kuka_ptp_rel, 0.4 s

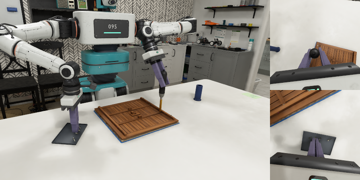R joints 83 61 -108 112 -103 69 -4, 395 -289 15, 0 0 -100, 85 -53 0, 2. L joints 97 30 -98 122 -114 96 -64, 455 136 178, 44 21 -87, 42 -91 0, 34. Torso joints 346. Base. Camera 1107 -431 457, -80 49 -35, 51 86 3

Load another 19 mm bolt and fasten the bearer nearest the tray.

R: PTP_REL {A1 0.35, A2 0.24, A3 0.23, A4 0.33, A5 0.29, A6 0.46, A7 -0.05}
R: GRIP(0.0)
L: PTP_REL {A1 -0.18, A2 0.03, A3 -0.16, A4 0.00, A5 -0.26, A6 -0.12, A7 0.05}
L: GRIP(0.4)
